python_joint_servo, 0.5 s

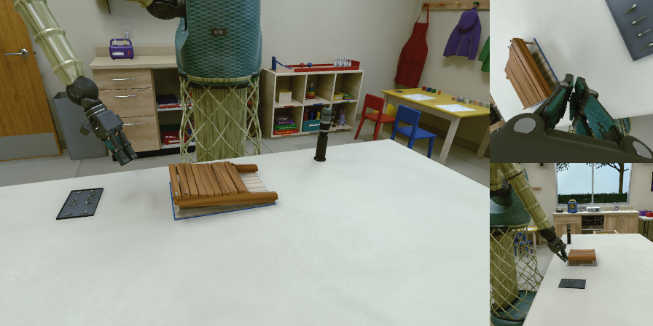R joints 121 46 8 119 52 -3 -49, 592 -295 109, 23 49 -84, -58 -63 -52, 6. Torso joints 784. Base. Camera 1463 5 517, -89 8 -45, 8 100 2
arm.servo_j([2.106, 0.809, 0.139, 2.077, 0.908, -0.057, -0.854])
arm.gripper.move(0.006)
torso.move(0.784)
base.move(0.000, 0.000, 0.000)

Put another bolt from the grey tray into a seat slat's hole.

arm.servo_j([1.848, 1.096, 0.609, 2.209, 0.883, 0.458, -0.324])
arm.gripper.move(0.000)
torso.move(0.785)
base.move(0.000, 0.000, 0.001)
